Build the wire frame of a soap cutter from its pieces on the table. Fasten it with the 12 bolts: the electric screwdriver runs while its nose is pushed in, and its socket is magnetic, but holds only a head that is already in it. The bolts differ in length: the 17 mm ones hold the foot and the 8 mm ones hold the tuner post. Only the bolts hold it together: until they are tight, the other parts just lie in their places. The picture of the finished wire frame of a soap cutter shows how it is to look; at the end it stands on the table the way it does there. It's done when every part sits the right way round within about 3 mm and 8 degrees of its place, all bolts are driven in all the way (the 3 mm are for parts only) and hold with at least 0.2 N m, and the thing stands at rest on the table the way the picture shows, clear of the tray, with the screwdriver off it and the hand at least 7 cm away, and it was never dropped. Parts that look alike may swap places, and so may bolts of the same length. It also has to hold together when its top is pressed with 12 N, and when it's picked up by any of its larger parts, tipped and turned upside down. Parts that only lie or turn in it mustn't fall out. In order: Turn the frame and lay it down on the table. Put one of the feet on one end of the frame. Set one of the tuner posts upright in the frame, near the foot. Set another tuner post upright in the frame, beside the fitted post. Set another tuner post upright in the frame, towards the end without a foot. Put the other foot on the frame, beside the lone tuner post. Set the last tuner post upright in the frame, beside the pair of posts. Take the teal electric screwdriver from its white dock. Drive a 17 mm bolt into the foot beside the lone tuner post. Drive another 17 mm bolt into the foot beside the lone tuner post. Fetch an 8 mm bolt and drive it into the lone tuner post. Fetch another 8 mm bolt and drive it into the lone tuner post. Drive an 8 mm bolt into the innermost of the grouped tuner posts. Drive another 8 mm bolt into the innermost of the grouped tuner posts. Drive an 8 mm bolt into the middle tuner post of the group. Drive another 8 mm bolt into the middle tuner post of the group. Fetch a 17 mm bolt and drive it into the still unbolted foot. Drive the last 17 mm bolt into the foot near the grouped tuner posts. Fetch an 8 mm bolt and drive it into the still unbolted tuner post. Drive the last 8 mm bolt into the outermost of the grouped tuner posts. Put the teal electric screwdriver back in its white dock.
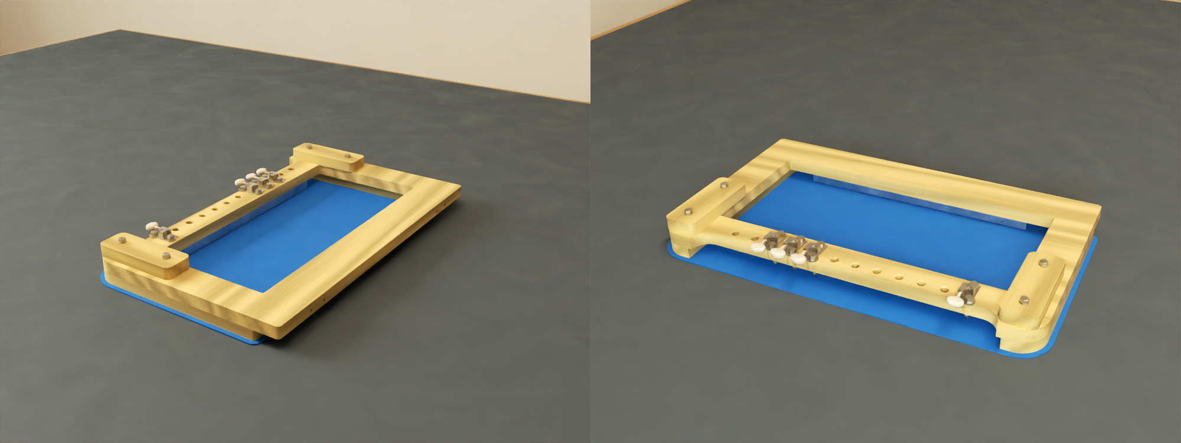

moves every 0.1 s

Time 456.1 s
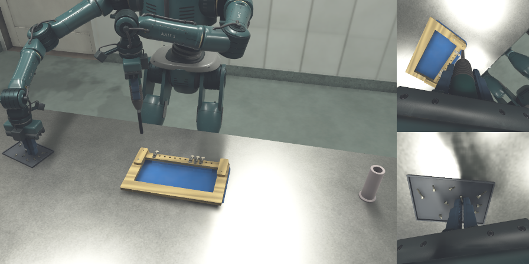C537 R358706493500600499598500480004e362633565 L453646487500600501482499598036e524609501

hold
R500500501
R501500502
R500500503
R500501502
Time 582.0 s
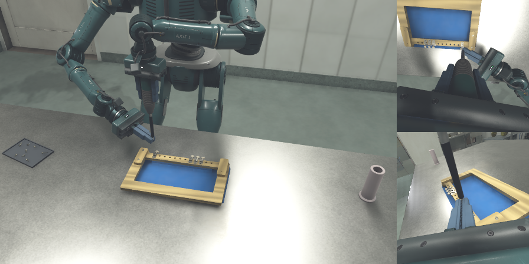C537 R464687487580528447445500417002e377658576 L463648486500600500407500537036e535606501

L500501500
hold
L500500500
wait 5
L500500500
Le497517501
Re501501501
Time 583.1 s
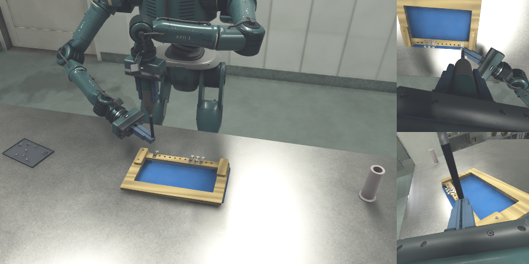C537 R464687487580528447444500417002e377658576 L463649486500600500407500537036e534609501

hold
hold
hold
L500500500
hold
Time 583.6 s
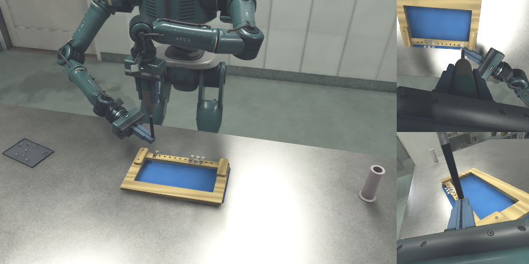C537 R464688487580528447445500417002e378658576 L463649486500600500407500537036e534610501

hold
hold
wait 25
L500500500500505500500
L500500500500512500500
L500499500500516500500
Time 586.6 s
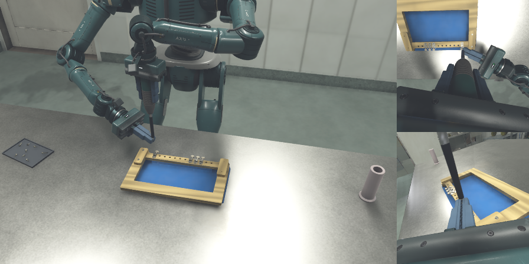C537 R464687487580528447444500417002e378658576 L463649486500600500412500547036e534610501

L500499501500518500500
L500500501500518500500
L500500500500518500500
L500500500500518500500
L500499500500519500500
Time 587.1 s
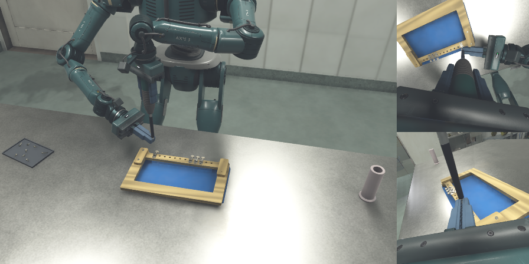C537 R464687487580528447445500417002e378658576 L463649486500600500433500574036e534609501

L500499500500519500500
L500500500500518500500
L500500501500518500500
L500500501500518500500
L500499500500518500500
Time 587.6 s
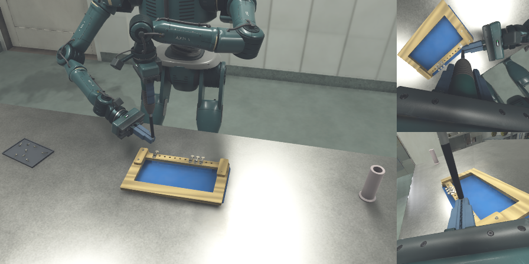C537 R464687487580528447445500417002e378658577 L463649486500600500462499593036e534609501

L500500500500518500500
L500500500500515500500
L500500500500510500500
L500499500500505500500
hold
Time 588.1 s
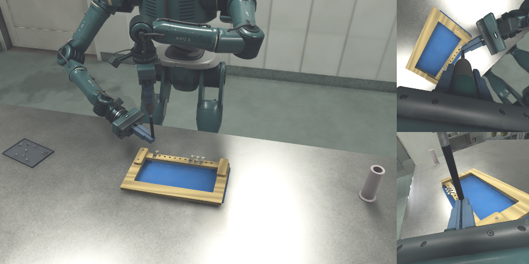C537 R464687487580528447444500417002e378658577 L463649486500600501482499598036e534609501

hold
hold
Le494521503
hold
hold
hold
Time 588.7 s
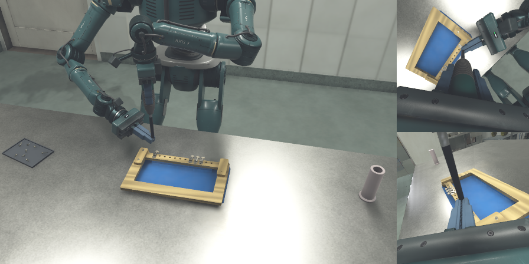C537 R464687487580528447445500417002e378658577 L463649486500600501482499598036e533614502

hold
hold
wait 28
R500500500500500500514
R500500500500500500508
hold
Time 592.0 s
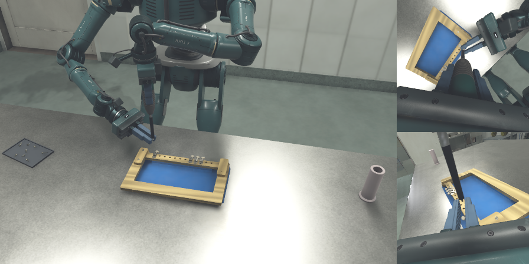C537 R464687487580528447445500417010e378658577 L463649486500600501481499598036e533614502

hold
hold
L500497501e501495499
R499500501500500500535 L500496501
R496500503 L500497500
R491500506
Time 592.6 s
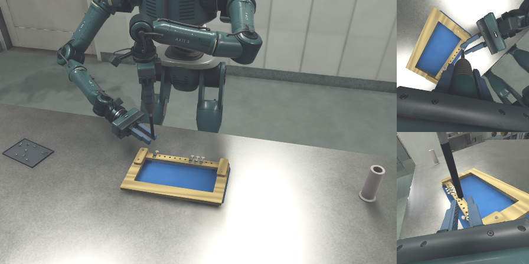C537 R463687487580528447445500417023e377658577 L463648486500600501481499598036e533613502

R486500509
R485501510 L500501500e501496499
R489501508 L500507500e503494499
R493500505 L500514499e504496500
L500521499
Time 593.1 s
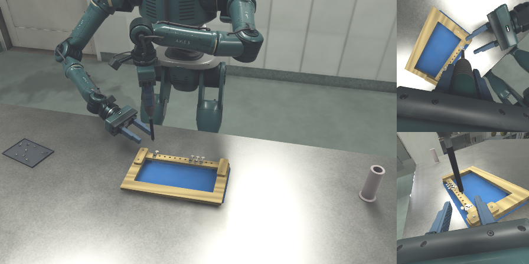C537 R457687491580528447445500417044e374657583 L463652485500600501481499598036e534612501

L500524500
L500521500
L500515500
L500509500
L500504500
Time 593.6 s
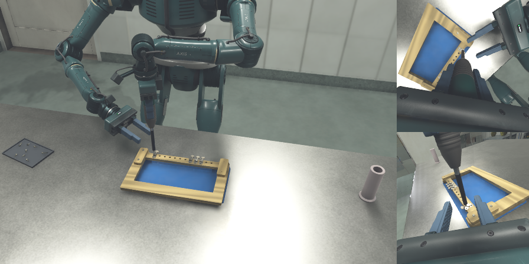C537 R457687492580528447445500417044e374657583 L462662485500600501481499598036e535617502

L500502500
hold
hold
L500499500
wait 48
L500499501
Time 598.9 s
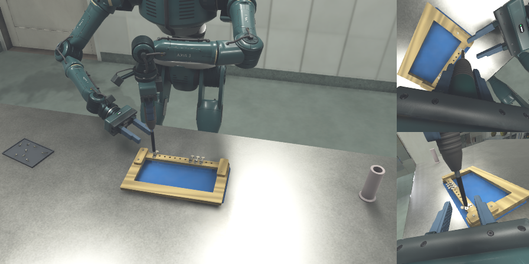C537 R457687492580528447445500417044e374657583 L462663485500600501481499598036e535617502

L500500501
L500501501
hold
L500500501
L500500500
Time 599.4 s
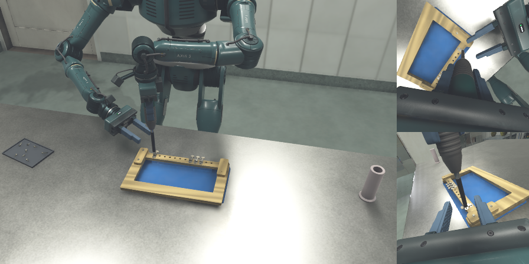C537 R457687492580528447445500417044e374657583 L462664486500600501481499598036e535617503

L500501500
L500501500
hold
L500500500
L500501500
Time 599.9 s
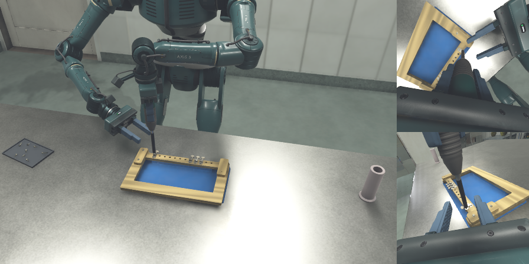C537 R457687492580528447445500417044e374657583 L462665486500600501481499598036e535618503

hold
L500500501
hold
L500499500
hold
